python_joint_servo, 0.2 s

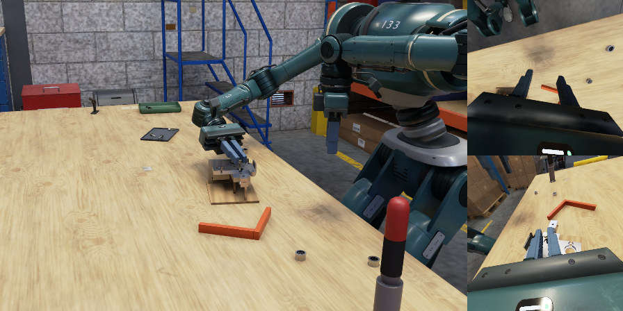R joints 52 29 -65 73 -51 61 -87, 484 -1 853, -17 93 -33, 98 18 2, 11. L joints 101 57 -99 131 -86 86 -132, 339 196 932, 0 0 -100, 44 90 0, 48. Torso joints 353. Base. Camera 911 1180 1267, -31 -90 -31, -95 33 1
right.servo_j([0.907, 0.515, -1.141, 1.280, -0.887, 1.073, -1.522])
right.gripper.move(0.011)
left.servo_j([1.756, 0.988, -1.732, 2.282, -1.501, 1.501, -2.308])
left.gripper.move(0.048)
torso.move(0.353)
base.move(0.000, 0.000, 0.000)

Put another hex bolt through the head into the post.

right.servo_j([0.901, 0.510, -1.141, 1.271, -0.888, 1.074, -1.531])
right.gripper.move(0.006)
